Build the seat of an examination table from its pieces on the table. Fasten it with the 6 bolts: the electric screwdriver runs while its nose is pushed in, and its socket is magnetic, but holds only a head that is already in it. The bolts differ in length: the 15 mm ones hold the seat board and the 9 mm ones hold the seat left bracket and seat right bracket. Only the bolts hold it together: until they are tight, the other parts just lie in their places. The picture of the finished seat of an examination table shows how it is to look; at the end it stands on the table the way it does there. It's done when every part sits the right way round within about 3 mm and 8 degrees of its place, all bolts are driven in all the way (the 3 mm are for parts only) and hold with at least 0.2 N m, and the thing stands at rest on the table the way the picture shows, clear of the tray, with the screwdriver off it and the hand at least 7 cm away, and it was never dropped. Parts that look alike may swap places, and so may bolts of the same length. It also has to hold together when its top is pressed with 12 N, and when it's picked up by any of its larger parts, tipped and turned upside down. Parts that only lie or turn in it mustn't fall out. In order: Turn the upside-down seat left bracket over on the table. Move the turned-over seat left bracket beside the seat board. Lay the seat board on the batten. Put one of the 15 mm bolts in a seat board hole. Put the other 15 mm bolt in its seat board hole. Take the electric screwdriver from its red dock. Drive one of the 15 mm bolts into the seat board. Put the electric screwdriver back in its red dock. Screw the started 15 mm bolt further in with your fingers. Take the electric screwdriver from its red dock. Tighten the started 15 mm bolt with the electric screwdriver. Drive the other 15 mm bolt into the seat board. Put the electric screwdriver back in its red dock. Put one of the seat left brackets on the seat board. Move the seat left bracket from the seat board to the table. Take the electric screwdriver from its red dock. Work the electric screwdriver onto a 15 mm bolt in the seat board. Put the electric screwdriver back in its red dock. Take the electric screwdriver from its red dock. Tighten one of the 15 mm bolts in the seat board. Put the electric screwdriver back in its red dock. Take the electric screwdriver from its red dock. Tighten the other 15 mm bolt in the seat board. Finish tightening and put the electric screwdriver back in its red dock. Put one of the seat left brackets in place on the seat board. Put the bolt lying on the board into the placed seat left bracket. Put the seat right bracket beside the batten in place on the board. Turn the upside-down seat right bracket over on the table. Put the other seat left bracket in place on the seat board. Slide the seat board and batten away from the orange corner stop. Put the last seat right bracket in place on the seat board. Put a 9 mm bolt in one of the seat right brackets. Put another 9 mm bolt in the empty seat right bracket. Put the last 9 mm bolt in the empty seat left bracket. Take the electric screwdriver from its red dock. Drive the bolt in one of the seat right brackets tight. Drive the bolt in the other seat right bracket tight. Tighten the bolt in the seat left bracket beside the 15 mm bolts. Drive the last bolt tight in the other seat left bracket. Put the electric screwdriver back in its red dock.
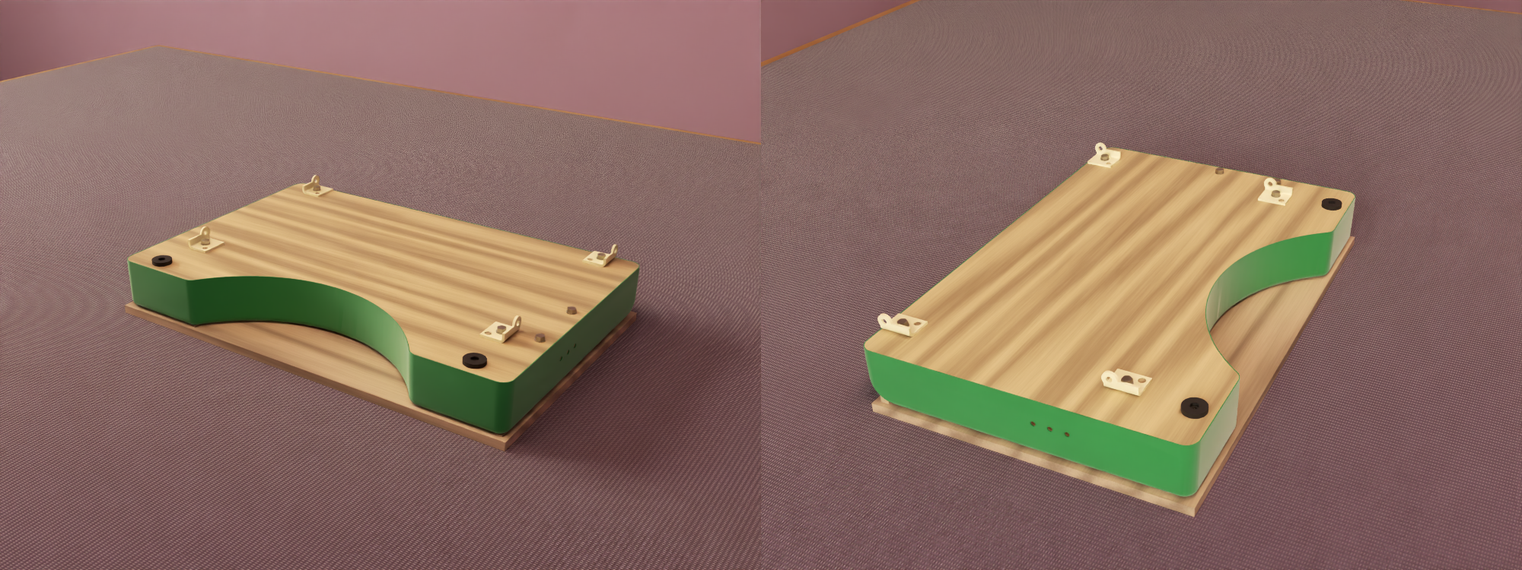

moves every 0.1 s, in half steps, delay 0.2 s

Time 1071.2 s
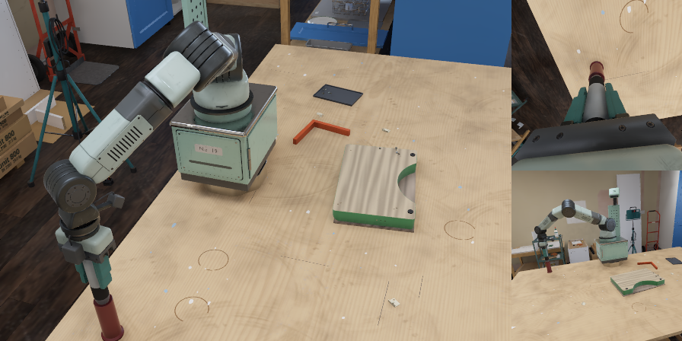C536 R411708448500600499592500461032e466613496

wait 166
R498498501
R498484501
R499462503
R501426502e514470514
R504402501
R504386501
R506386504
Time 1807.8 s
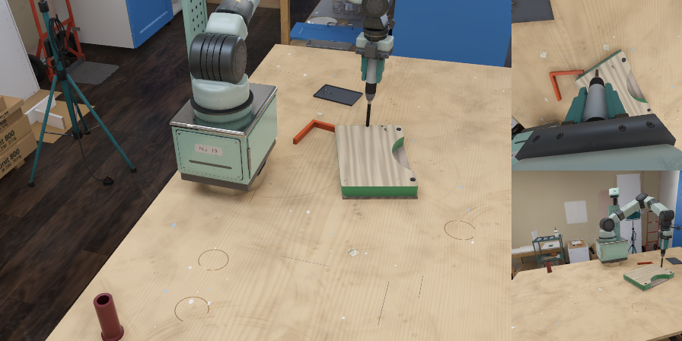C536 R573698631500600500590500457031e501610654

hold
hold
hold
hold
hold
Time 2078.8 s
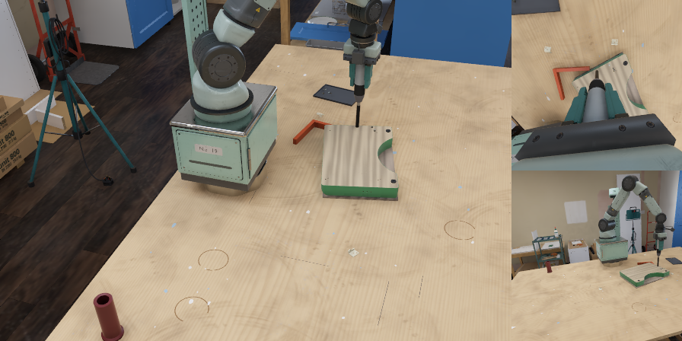C536 R565702630501600502591500458031e522581597

R500500500
hold
hold
hold
hold
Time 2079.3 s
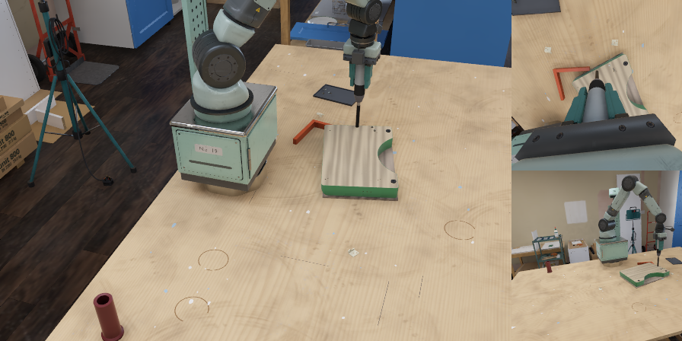C536 R565702630501600502591500458031e522580597

R500502500
R500500500
R500500500
hold
hold
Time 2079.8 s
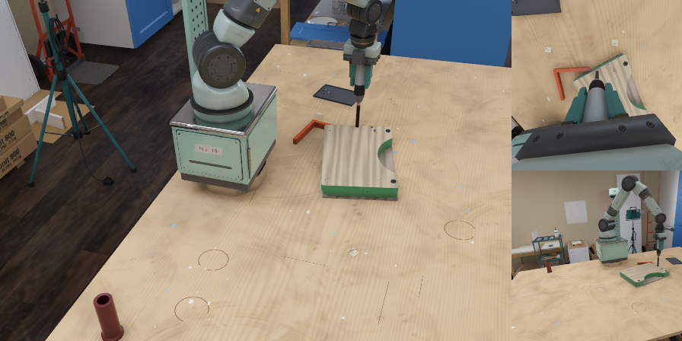C536 R565702630501600503591500458031e522581596

hold
hold
hold
hold
R500500500
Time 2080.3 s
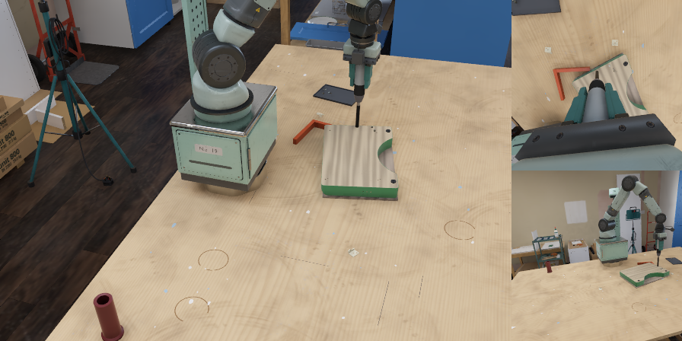C536 R565702630502600503591500458032e522580596

R500502500
hold
hold
R500506500
R500504500
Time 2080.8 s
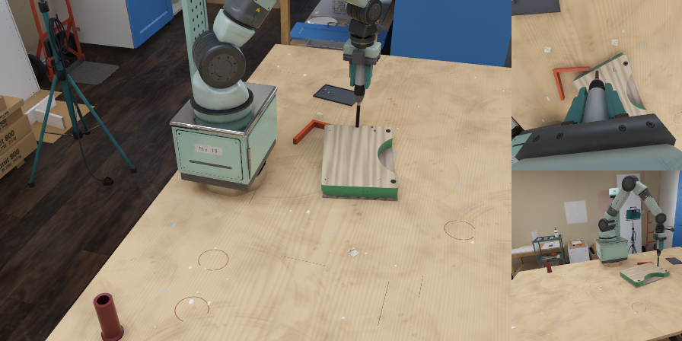C536 R565702630502600503591500458031e522581597

hold
R500504500
hold
hold
hold
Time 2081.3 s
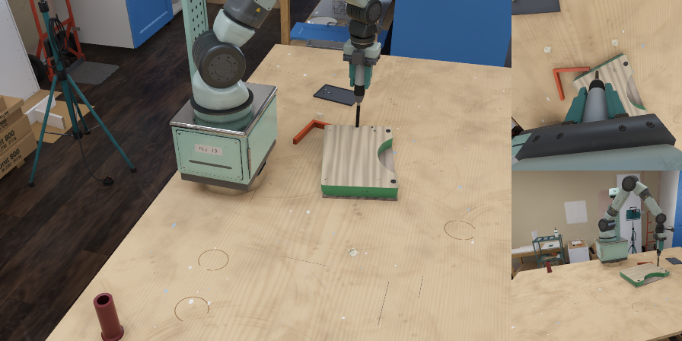C536 R565702630501600502591500458032e522581597

R500506500
R499504498
R499504498
hold
hold
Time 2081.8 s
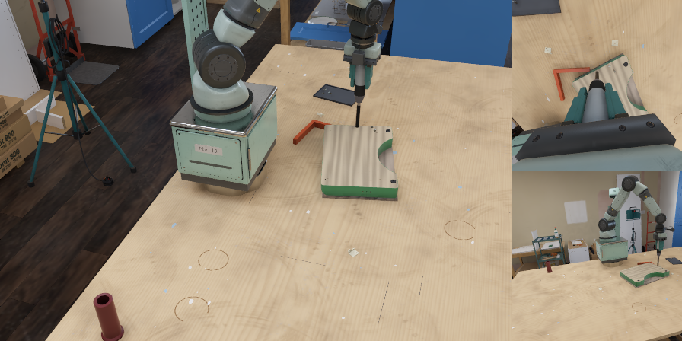C536 R565702630502600503591500458031e522581596

hold
R500502500
hold
hold
hold
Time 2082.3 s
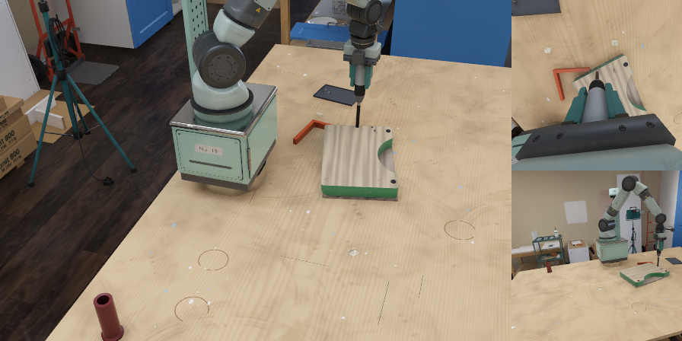C536 R565702630502600503591500458032e522581597

R500506500
R499504498
R500504500
R499502498
R498502501
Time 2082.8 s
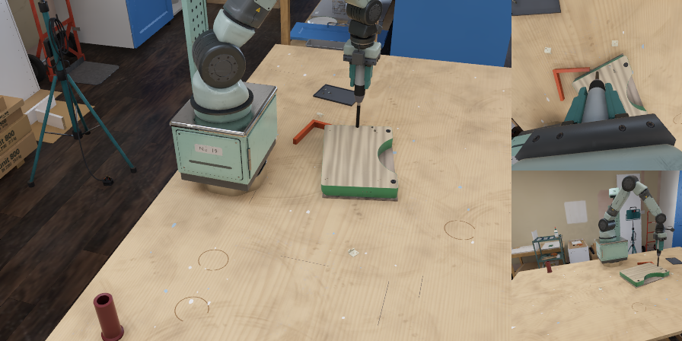C536 R565702630501600503591500458032e523581596

hold
R500506500
R500504500
R500504500
R498502501
